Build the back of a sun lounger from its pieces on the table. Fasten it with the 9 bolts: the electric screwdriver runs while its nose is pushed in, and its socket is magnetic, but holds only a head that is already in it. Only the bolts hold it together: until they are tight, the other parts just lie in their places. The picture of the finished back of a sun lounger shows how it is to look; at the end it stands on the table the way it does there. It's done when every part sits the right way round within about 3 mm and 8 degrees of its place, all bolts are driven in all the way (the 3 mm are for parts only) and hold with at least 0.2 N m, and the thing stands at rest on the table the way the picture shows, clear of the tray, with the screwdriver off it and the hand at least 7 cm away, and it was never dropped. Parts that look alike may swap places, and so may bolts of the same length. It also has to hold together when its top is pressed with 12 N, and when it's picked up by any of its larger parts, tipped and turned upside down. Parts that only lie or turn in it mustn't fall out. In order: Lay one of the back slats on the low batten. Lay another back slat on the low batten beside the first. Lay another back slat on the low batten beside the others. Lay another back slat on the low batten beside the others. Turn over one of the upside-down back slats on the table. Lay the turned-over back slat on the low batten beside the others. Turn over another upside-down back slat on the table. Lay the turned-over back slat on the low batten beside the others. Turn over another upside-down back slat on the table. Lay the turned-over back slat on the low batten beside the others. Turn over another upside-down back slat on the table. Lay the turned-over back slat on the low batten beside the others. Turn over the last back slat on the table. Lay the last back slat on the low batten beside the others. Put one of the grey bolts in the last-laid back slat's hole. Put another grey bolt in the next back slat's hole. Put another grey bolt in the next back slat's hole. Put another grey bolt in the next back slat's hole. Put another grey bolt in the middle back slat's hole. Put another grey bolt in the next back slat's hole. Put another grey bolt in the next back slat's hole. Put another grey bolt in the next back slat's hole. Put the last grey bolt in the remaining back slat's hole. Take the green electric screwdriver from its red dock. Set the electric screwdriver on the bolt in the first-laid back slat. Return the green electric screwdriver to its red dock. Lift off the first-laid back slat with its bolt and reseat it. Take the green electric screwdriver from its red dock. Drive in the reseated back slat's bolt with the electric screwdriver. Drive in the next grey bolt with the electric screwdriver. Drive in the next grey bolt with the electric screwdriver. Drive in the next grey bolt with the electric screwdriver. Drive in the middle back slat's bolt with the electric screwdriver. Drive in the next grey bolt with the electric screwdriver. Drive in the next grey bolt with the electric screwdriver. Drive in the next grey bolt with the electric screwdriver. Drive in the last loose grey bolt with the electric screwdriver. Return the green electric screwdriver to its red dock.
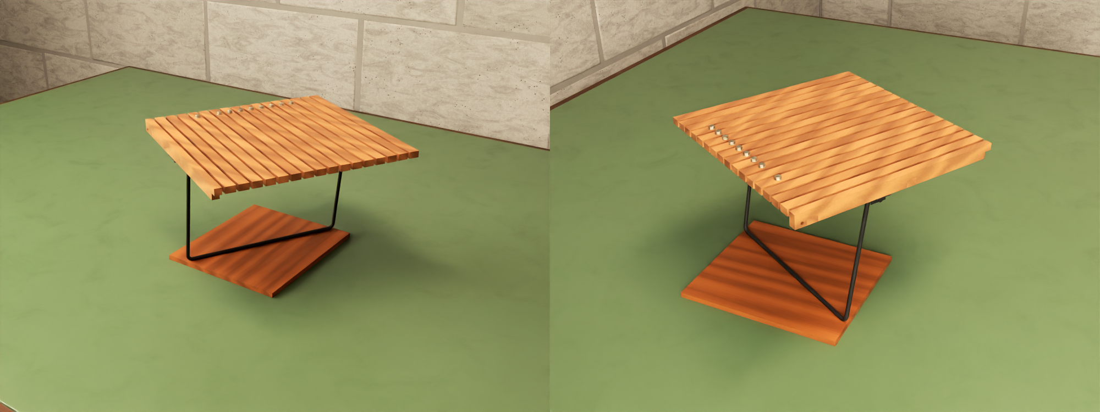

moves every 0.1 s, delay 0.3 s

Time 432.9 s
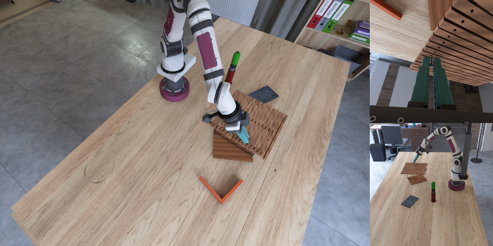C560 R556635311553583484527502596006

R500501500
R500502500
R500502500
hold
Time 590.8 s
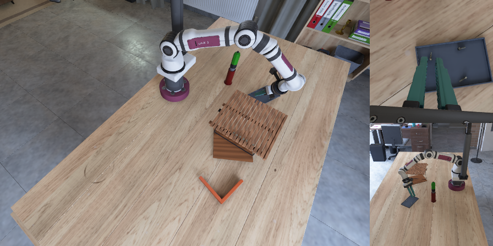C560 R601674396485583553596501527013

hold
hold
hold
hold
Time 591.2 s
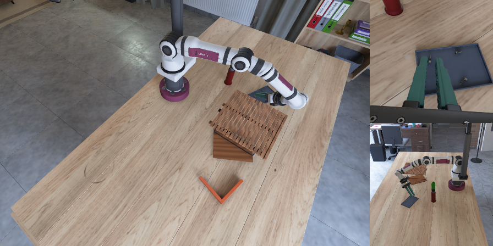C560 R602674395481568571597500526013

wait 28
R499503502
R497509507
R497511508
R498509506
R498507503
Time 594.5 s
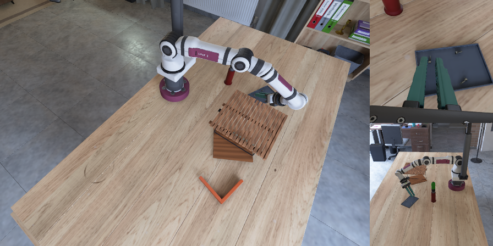C560 R601674396481568571597500526013

R499504501
R500503500
R500502501
hold
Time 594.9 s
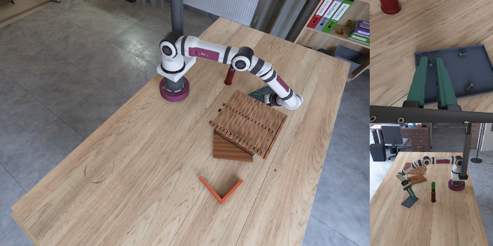C560 R600678399481568571597500526013

hold
hold
R500500500500500501487
hold
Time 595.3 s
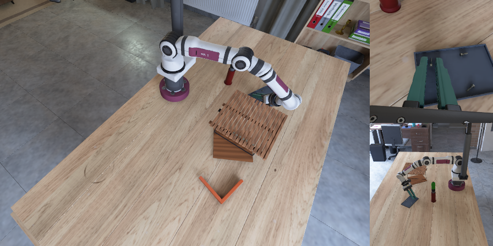C560 R600679399481568571597500526013

hold
hold
hold
hold
hold
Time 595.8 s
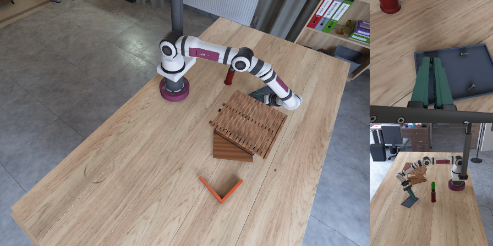C560 R600679399480568571597501526006

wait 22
R500491499
R500478498499500499500
R500466492496501498500
R499458485493501497500
R498454482491500497500
R496452482490500497500
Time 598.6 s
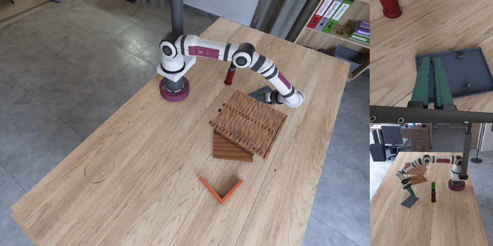C560 R600673398482569570597500525006

R491452483489501496500
R487451483488502496500
R482455479487502497500
R478460475485503498500
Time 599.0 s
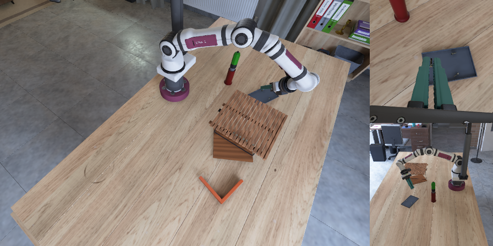C560 R599653390488579560597497524006

R473468469482504499500
R469475463480505500500
R467481458479506500500
R467485456478506500500
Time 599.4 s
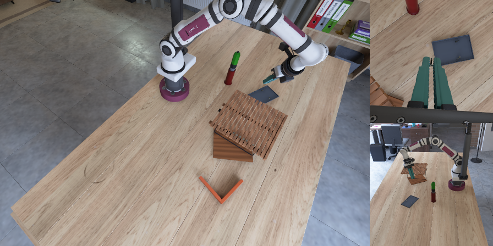C560 R590634380496591541598496519006

R468488454477506500500
R468490453477506501500
R468488454477505500500
R467486455477505499500
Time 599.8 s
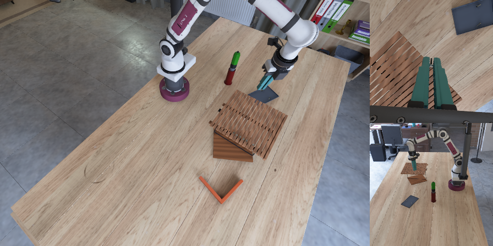C560 R576626362500599512599499511006

R467483457476504498500
R467479457475503497500
R466480459475501496500
R465486462475499496500
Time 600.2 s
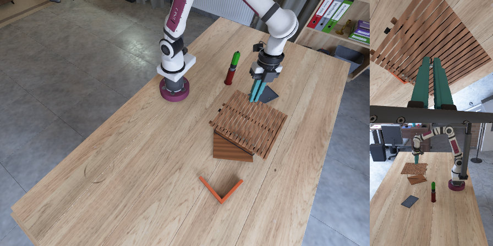C560 R562621342502598478600499503006

R473507473483497500500
R483532484493495505500
R490541492499496506500
R493538497501497505500
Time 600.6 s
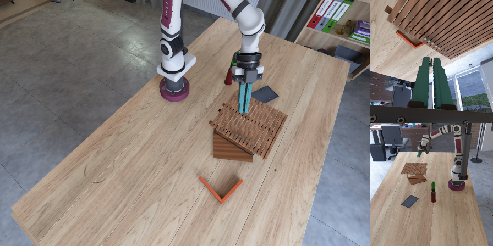C560 R547615326508584446600494505006

R495528499501498503500
R498517500
R500509501
R500504500
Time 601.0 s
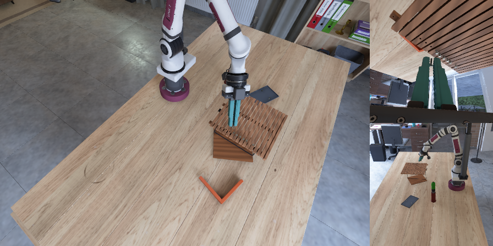C560 R543631322505583445599502511006

hold
hold
R500500500
hold
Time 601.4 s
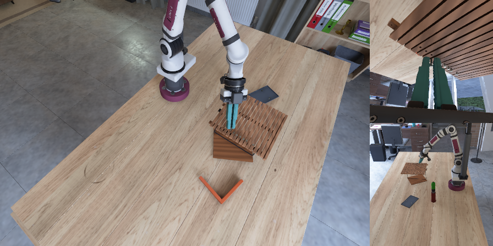C560 R543635322505583445599502511006

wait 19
R500501500
R500503500
R501504500
R500503500
R500502500
hold
R500501499
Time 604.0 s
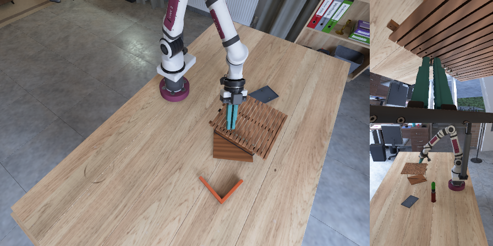C560 R543636322505583445599502511006

R500502499
R500502500
hold
R499502500
